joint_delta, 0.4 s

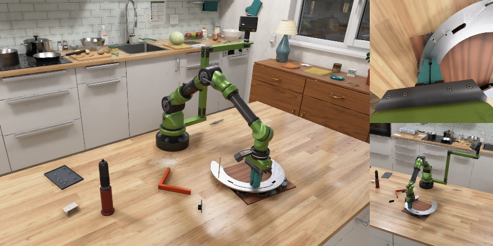R joints -1 45 3 78 -20 67 -95, 514 26 50, 0 0 -100, -99 16 0, 7. Camera 1101 -796 747, -71 56 -42, 61 79 3

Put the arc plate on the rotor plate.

R500501500500500499501515
